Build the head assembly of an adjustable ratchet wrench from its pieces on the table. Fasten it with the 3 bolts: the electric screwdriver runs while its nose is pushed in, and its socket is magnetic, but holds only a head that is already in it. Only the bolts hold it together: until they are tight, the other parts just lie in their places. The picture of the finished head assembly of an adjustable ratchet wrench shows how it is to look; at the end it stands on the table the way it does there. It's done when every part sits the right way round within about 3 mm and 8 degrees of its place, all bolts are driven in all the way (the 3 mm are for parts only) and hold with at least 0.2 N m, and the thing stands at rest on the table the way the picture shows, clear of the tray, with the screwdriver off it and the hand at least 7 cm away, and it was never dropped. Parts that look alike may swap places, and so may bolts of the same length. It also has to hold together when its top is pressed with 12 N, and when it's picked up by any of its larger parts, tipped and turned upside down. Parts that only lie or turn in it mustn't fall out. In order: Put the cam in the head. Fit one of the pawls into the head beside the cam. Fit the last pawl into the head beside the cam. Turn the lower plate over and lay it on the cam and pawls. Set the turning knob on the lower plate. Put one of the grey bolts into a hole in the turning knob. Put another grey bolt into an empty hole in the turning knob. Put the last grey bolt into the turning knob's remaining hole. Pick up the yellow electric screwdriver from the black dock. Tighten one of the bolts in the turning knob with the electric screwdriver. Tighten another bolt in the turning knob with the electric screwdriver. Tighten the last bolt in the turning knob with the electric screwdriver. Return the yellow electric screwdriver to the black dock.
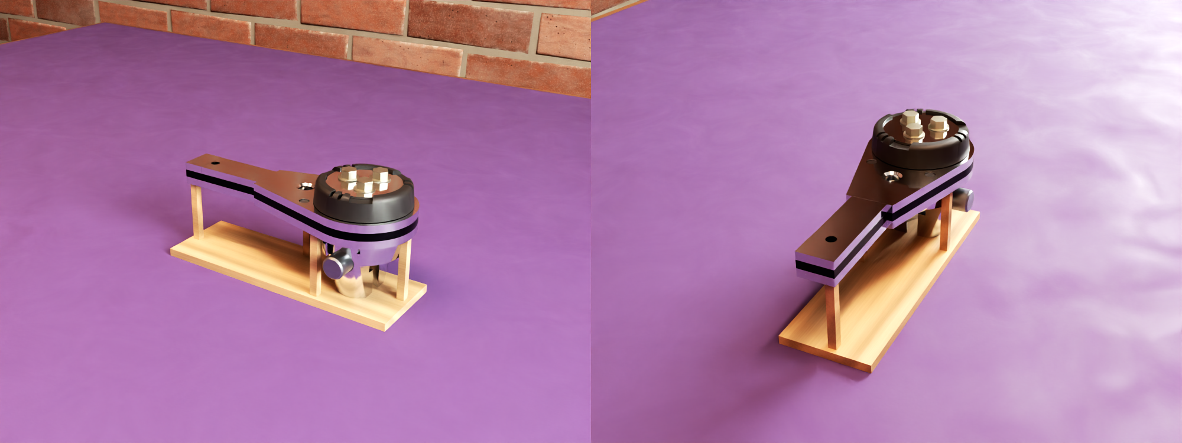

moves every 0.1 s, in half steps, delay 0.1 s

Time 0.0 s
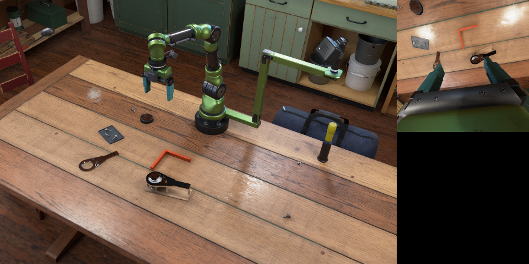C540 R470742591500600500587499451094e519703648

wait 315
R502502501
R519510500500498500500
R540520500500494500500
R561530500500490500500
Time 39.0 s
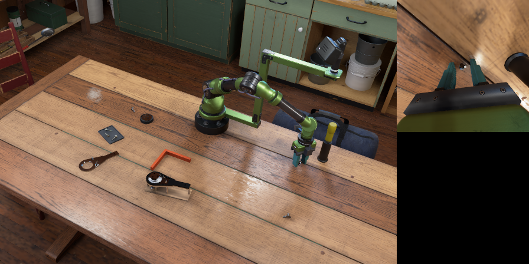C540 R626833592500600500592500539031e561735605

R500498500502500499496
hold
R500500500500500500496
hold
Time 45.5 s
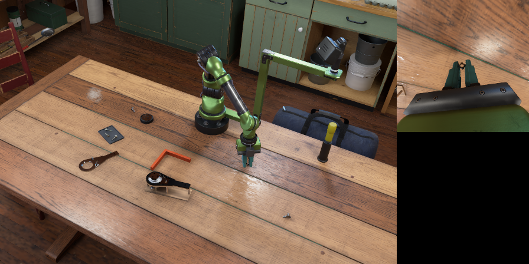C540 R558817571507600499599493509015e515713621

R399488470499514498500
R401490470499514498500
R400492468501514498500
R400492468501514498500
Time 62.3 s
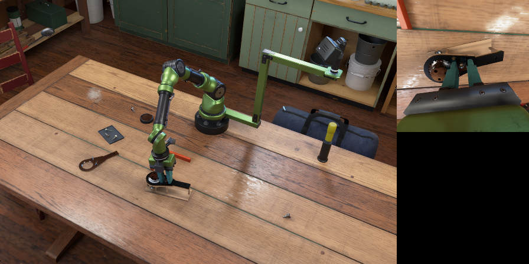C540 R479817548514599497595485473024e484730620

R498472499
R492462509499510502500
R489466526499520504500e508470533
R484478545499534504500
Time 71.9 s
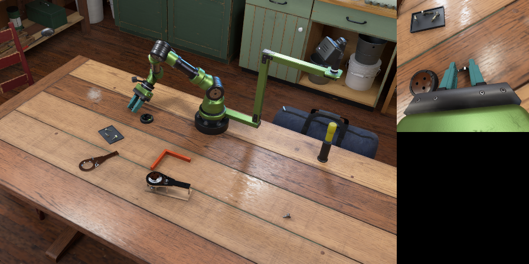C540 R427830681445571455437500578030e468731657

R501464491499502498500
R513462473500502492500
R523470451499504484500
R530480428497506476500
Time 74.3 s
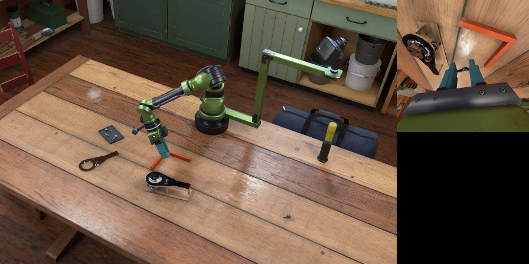C540 R480811574541587473511525596030e525727602

R545484407512510469500
R542484412512510469500e491536471
R539486421511510474500e498548465
R535488431509508476500e503554463
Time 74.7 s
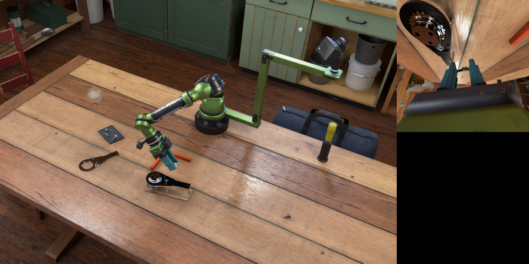C540 R489808556558579478522512597030e523736595

R532492440508508479500
R525500453507506483500
R516506464507504488500
R508516477
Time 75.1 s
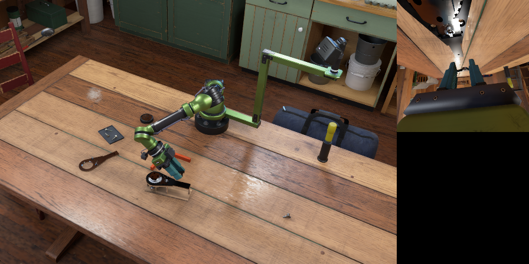C540 R494807546566572480526503596030e523742591

R503522489501502498500
R501516496
hold
hold
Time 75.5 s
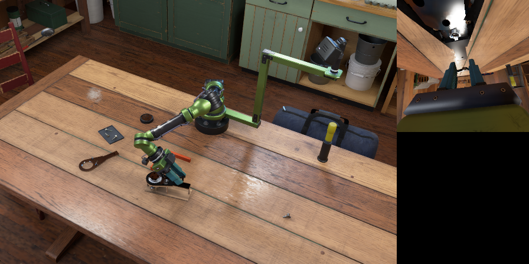C540 R495811543567571480527501596030e522746589

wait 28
R500502500
R500514500
R501528502
R499532502
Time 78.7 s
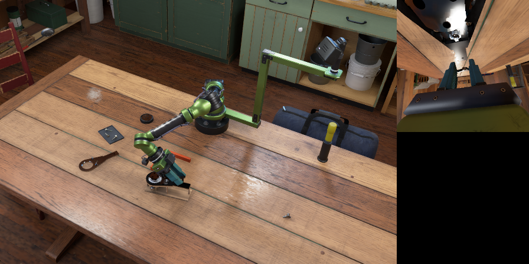C540 R495812543567571480527501596030e522747589

R498528501
R499522498
R501514498500498500515
R502506499500498500511
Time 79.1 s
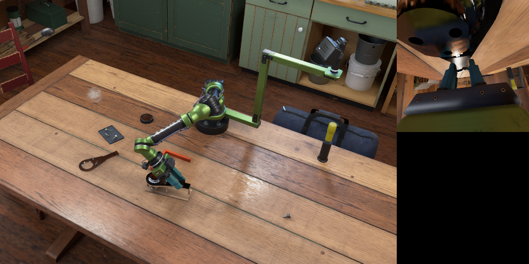C540 R495818543567571480527501596030e521751587

hold
hold
hold
hold
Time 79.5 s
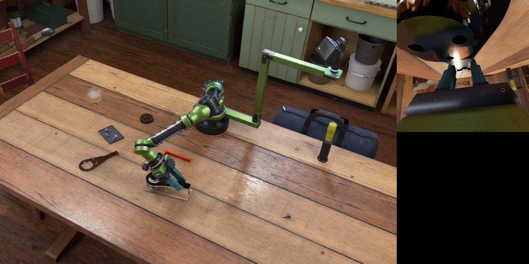C540 R495819543568571481526501596041e521751587

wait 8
R500486500
R499468498499498502500
R499464498491488511500
R500472500484476522500
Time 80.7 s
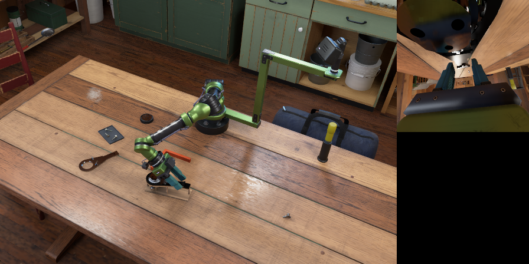C540 R495815543567571481526502597041e521749588

R500486500480466529500
R500494500477458534497
R501498502477454534507
R501500502479454534500e540488507
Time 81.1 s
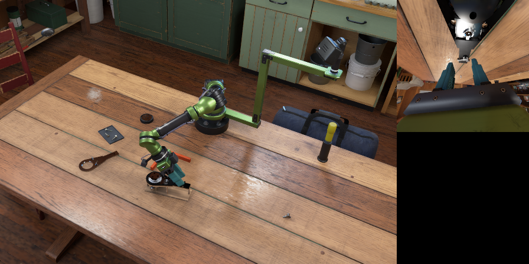C540 R495811543554583485495521598041e529743591

R500500500483454532500
R499500498485452534500
R499500498487450533500
R501500498488448531500
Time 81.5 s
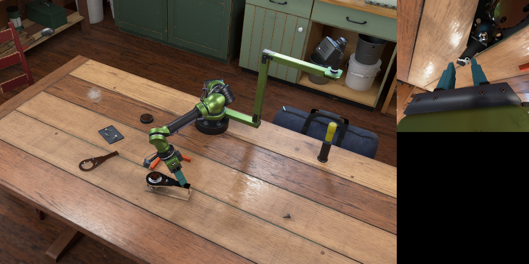C540 R495811543536593490456527586038e537740593

R501498498492448530500
R499498498494448529500
R500498500496450528500
R498498501499452525500
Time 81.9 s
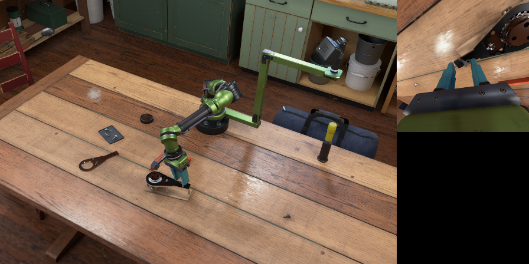C540 R495811543520598494425519564038e542739594

R499496498501458523500
R499498498501464518500
R500504500502472514500
R500508500503480510500
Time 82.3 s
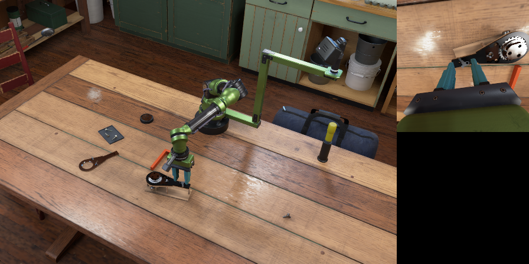C540 R495811543503600498406504534038e547737597

R498506501502490506500
hold
hold
hold
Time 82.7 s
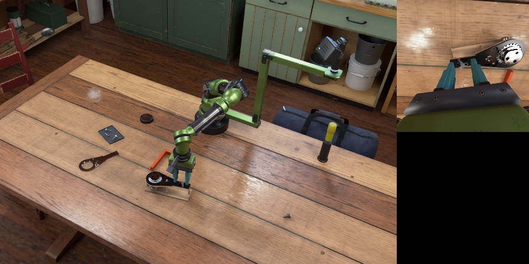C540 R494812543500600499404500527038e548738597

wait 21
R500504500
R500514500500502500500
R501522502500504500500
R499520502500504500500
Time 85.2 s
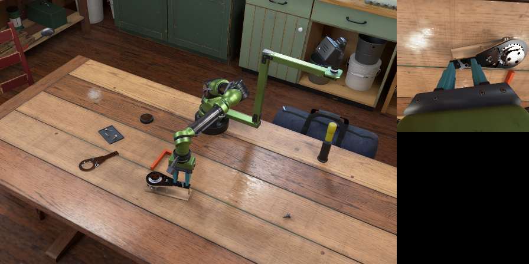C540 R494814543500600499404500528038e548738596

R500514500
hold
hold
hold
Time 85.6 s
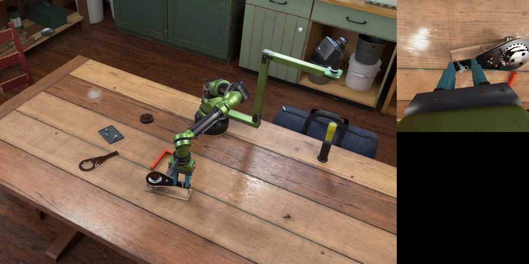C540 R494816543500600499404500530038e549740596

hold
hold
R500502500
R500502500500500500462
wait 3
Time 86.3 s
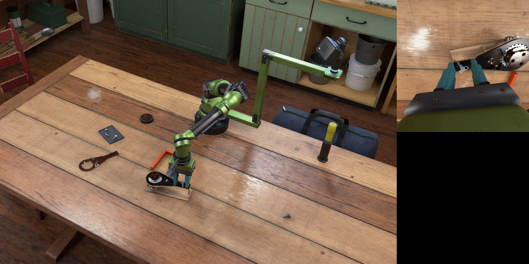C540 R494816543500600499404500530024e549740595

hold
hold
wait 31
R500496500500498500500
R498486501502494499500
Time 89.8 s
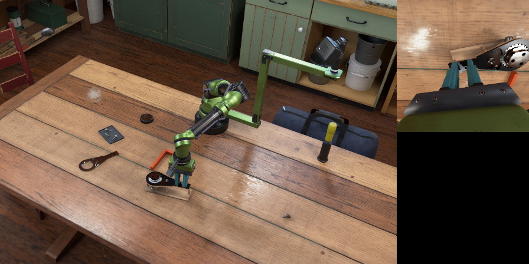C540 R494816543500600499404500530023e549740595

R492482500502488499500
R486484502502476499500
R480488504503464497500
R475492501505454496500
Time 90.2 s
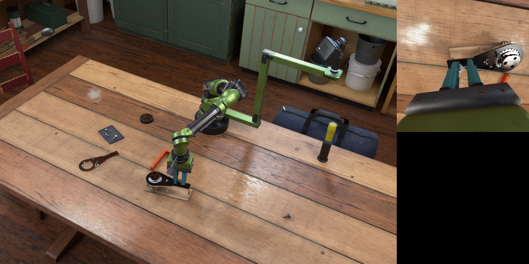C540 R492813543501600501401500512023e544737596

R471494502505448496500
R471494502503446497500
R471494502503446495500
R471496502505444494500
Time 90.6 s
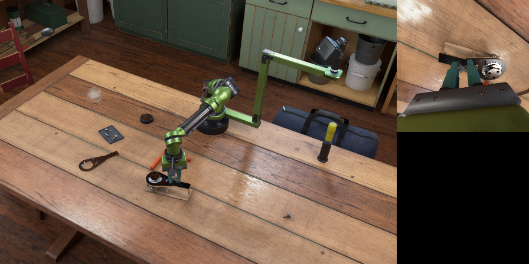C540 R485811544502600505404503473023e536735596

R471496502505446494500
R474496504505446494500e470504497
R476498505505450494500
R478502503503454495500
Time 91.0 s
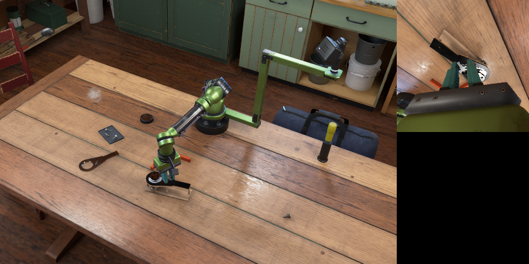C540 R480811544503600509420508441023e530736595

R480504502503460495500
R482506501503468495500
R486512502501476496500
R494520502499486498500
